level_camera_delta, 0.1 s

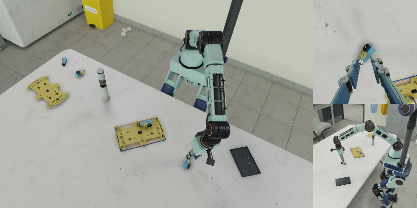R 200 989 504, -16 98 11, -92 -11 -38, 30. Base. Camera 1830, 3 77 63, 100 -3 0

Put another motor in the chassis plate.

R496500503493524494501
